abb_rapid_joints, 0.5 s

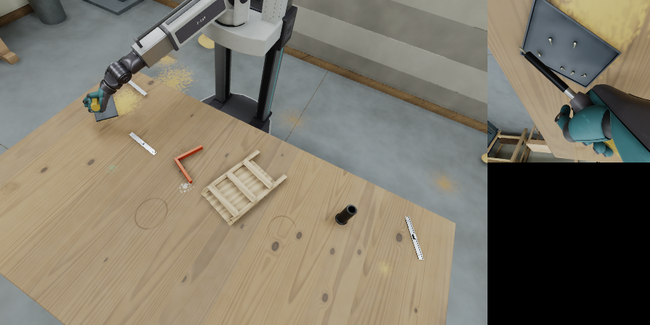R joints 21 72 117 -23 -21 -135, 736 -319 93, 75 -66 -3, 13 20 -97, 0, tips 36 65 101, 19 32 73, 5 29 74, -8 26 68, -20 28 67. Torso joints 660. Base. Camera 1124 621 943, -50 -21 -84, -49 87 7
MoveAbsJ [20.5,71.5,117.5,-23.2,-21.0,-134.8], vmax, fine, tool0;
g_MoveTo 0.0;
Set_thumb [35.7,65.4,101.5];
Set_index [18.7,31.6,73.4];
Set_middle [5.3,29.2,74.3];
Set_ring [-8.2,25.9,68.2];
Set_little [-20.2,27.5,67.0];
Set_torso [660.0];
Set_base [0.0,0.0,0.0];

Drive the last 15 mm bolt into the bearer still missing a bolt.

MoveAbsJ [20.6,73.8,111.2,-20.6,-23.3,-137.5], vmax, fine, tool0;
Set_thumb [34.3,67.5,100.7];
Set_index [19.8,30.6,66.6];
Set_middle [5.3,29.2,74.2];
Set_ring [-7.9,26.8,59.2];
Set_little [-18.0,28.6,52.1];
